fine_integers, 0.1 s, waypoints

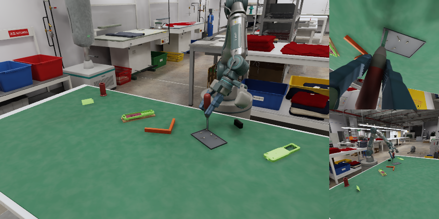R 532 63 120, 48 -35 -80, 51 86 -7, 32. Base. Camera 1449 383 588, -78 -47 -43, -50 86 -2
53201,6290,12014,6406,24486,-3055,3173,0,0,0

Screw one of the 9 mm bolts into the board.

54498,6642,11717,4969,25909,-2978,1964,2,52,8
